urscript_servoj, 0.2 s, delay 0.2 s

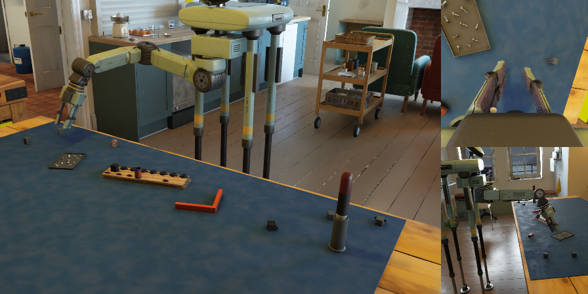R joints 95 102 -92 97 -92 65 169, 684 -428 114, 37 -20 -91, 21 -93 29, 34. Torso joints 621. Base. Camera 1796 1035 707, -79 -49 -37, -53 85 2
servoj([1.6533, 1.7778, -1.6098, 1.6906, -1.6035, 1.1332, 2.9554])
rq_move(182)
set_torso([0.621])
set_base([0.000, 0.000, 0.0000])

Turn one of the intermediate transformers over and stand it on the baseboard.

servoj([1.7021, 1.5748, -1.4038, 1.6861, -1.7707, 1.3106, 3.0123])
set_torso([0.606])
set_base([0.000, 0.000, 0.0001])
